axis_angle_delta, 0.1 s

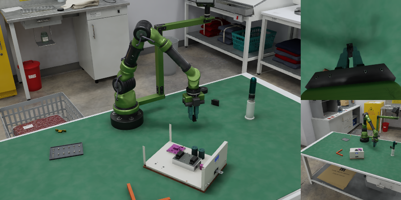R 219 259 60, 0 0 -100, 23 97 0, 17. Camera 1417 -569 905, -79 40 -46, 47 88 -4

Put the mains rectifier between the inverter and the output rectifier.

position: 3.8 -3.1 0.4; rotation: 0.00 0.00 -1.00 7.5; gripper: 1.1
